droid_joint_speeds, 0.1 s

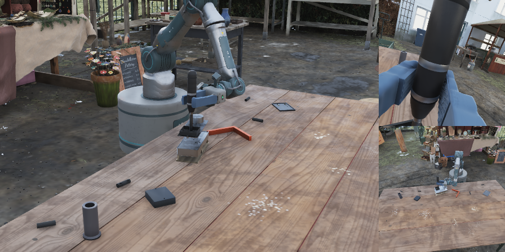R joints 21 39 114 -94 89 -27, 418 -417 216, -29 -96 1, -96 29 1, 30. Torso joints 77. Base. Camera 1203 -1803 703, -46 82 -34, 87 49 1

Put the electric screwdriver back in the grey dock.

[0.00, -0.05, 0.01, 0.00, 0.00, -0.04, 1.00, 0.000, 0.000, 0.000, 0.00]
